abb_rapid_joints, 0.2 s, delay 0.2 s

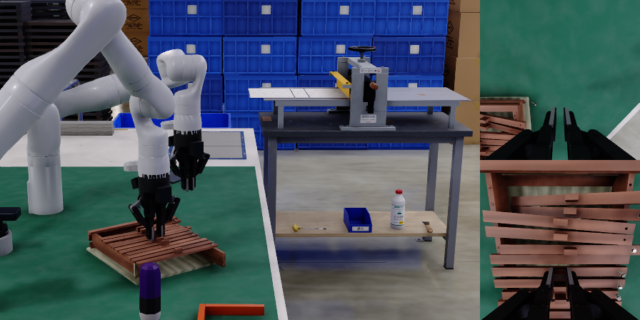R joints 14 42 -36 104 33 45 58, 415 -57 76, 0 1 -100, 82 57 0, 17. L joints -24 76 -99 101 -106 -96 -24, 482 198 125, 0 0 -100, 82 57 0, 11. Camera 585 -1731 669, 2 97 -24, 100 -2 0
T_ROB_R: MoveAbsJ [13.5,41.8,-36.2,103.8,33.0,45.0,58.3], vmax, fine, tool0;
T_ROB_R: g_MoveTo 17.0;
T_ROB_L: MoveAbsJ [-23.6,75.8,-99.1,101.2,-105.7,-95.8,-24.2], vmax, fine, tool0;
T_ROB_L: g_MoveTo 11.2;

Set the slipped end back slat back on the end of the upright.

T_ROB_R: g_MoveTo 28.2;
